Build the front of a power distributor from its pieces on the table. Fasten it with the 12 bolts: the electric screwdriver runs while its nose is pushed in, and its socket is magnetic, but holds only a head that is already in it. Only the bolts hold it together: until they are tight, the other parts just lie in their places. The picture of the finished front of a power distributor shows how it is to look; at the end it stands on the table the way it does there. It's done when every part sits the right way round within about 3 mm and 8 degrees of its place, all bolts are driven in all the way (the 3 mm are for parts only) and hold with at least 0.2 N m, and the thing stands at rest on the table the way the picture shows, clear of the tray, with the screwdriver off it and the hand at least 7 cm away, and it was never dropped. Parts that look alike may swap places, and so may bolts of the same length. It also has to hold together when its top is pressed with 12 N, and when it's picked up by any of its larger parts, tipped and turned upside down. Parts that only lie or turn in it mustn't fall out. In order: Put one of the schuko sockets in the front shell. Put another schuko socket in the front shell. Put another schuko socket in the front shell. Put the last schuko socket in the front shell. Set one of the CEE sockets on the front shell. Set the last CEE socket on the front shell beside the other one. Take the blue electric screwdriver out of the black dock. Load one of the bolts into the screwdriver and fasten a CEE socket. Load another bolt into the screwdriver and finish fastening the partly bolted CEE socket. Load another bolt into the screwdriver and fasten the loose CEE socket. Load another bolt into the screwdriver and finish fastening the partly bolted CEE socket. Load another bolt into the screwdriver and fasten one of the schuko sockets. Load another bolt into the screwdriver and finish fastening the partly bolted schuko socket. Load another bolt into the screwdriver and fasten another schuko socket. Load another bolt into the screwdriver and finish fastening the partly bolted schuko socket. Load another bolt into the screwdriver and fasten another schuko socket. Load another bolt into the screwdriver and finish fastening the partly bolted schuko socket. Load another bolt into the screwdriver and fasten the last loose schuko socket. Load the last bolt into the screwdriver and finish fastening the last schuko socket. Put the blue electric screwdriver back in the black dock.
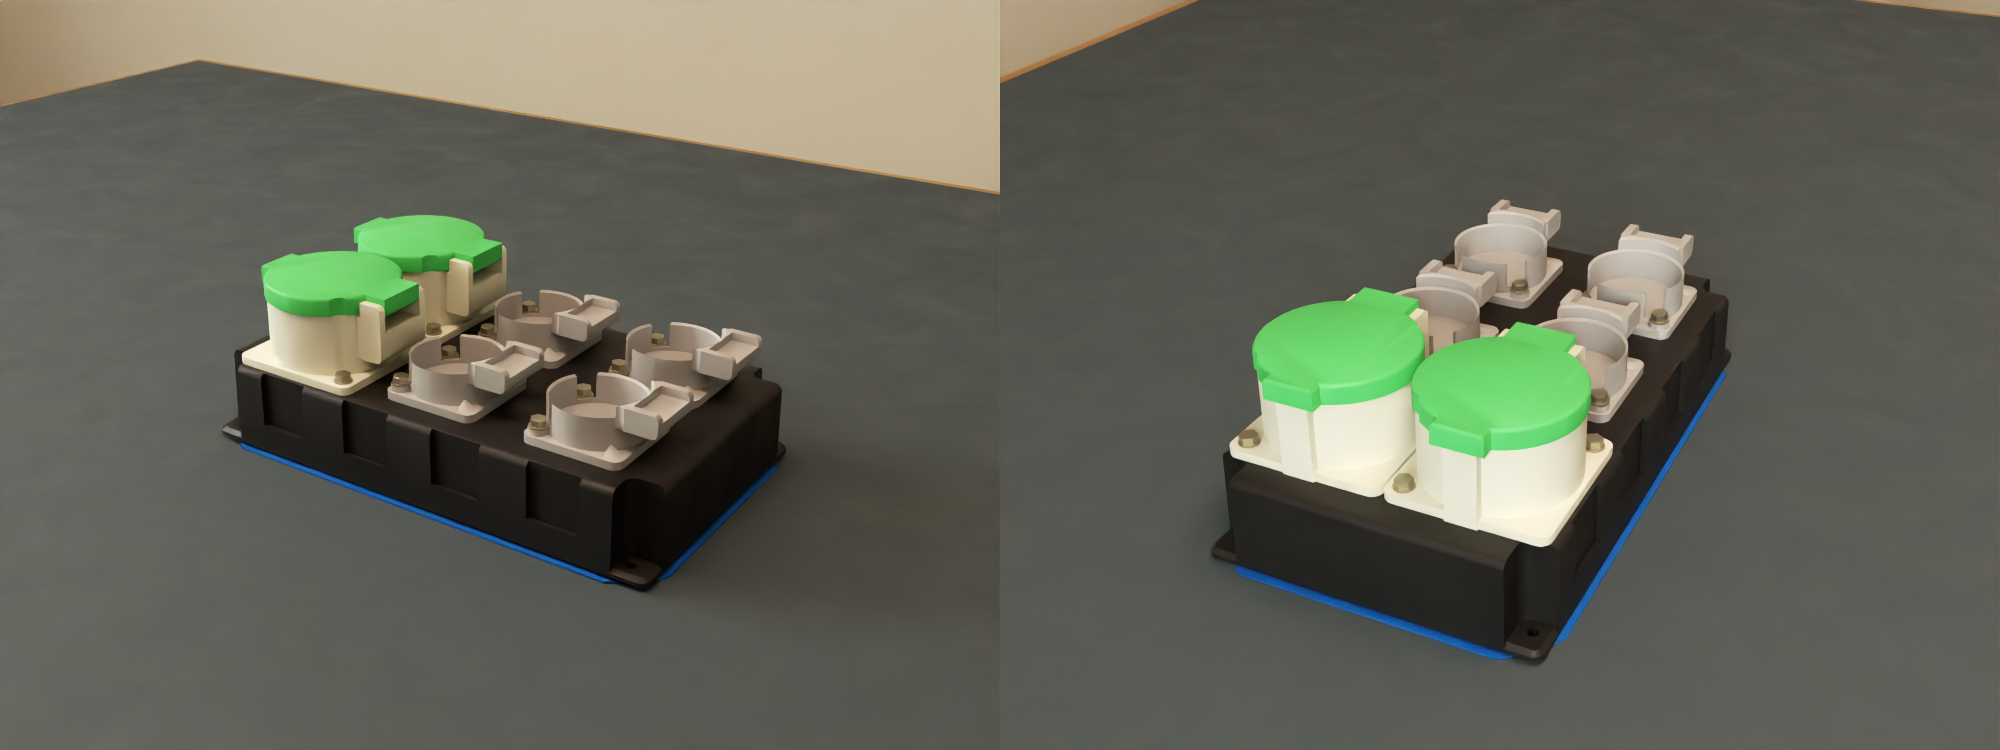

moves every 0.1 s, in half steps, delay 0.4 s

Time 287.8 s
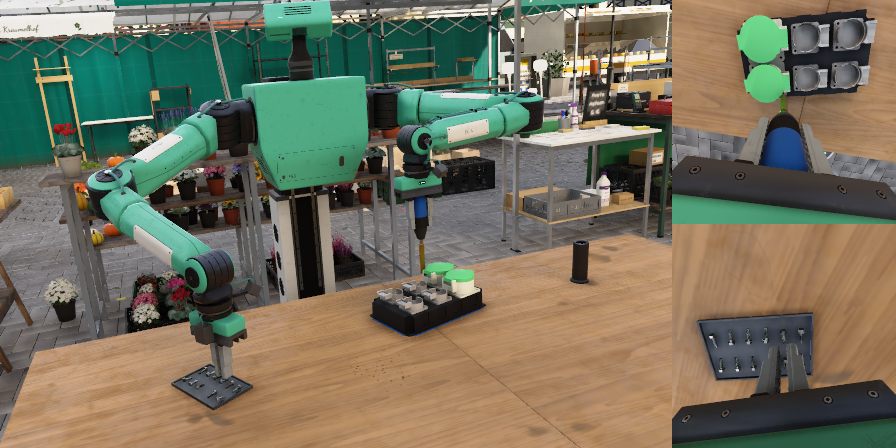C515 R433639496500600500581500441008e368555557 L544598593503600500406502466036e621536641

R499512503 L500502500
R499510503
hold
R501500502 L500496504
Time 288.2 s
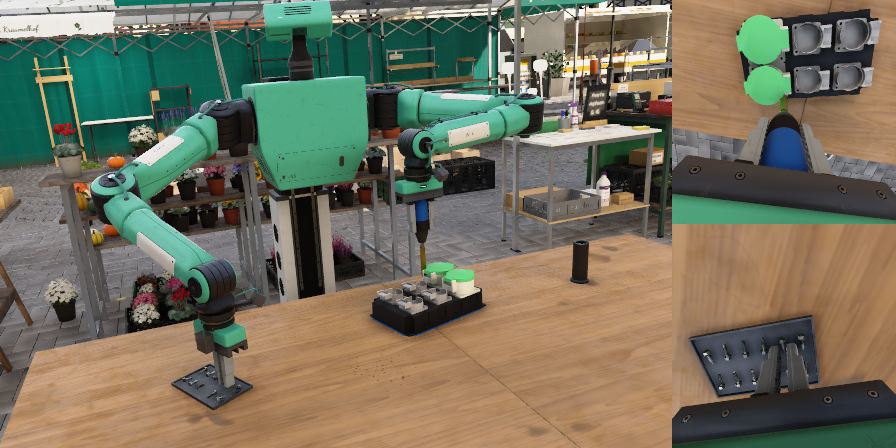C515 R434644496500600500574500433008e370558557 L544600593503600500406502466036e621537642

hold
L498498505
L497498504
L496496502
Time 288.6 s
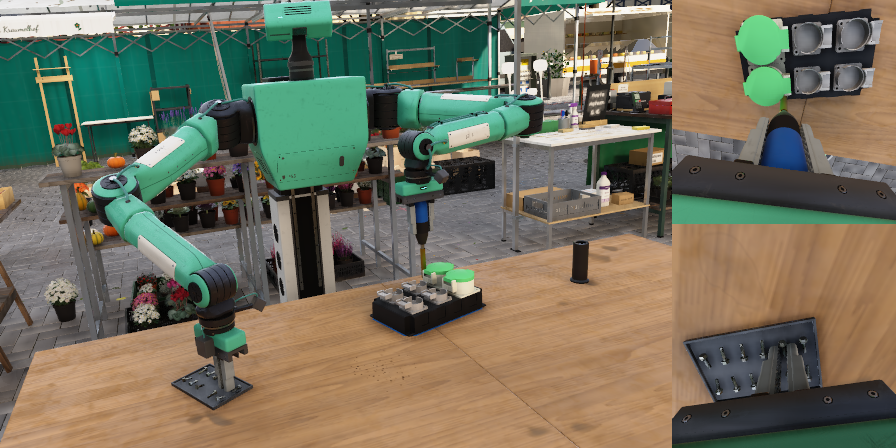C515 R433646496500600500574500433008e370559557 L544601592503600500406502466036e621537641

L497496499
L499496498
hold
R501500502499500498492 L503496501
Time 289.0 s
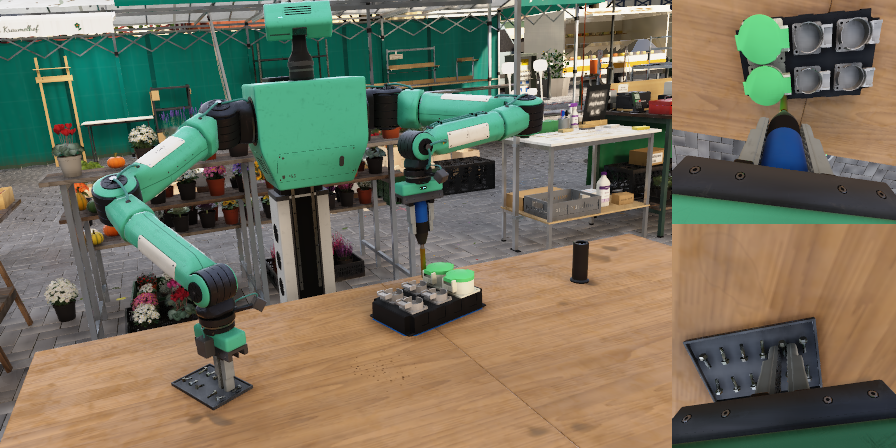C515 R433646496500600500574500433008e370559557 L544601593503600500406502466036e621537642

L501494502
L499492503498500501500
hold
hold
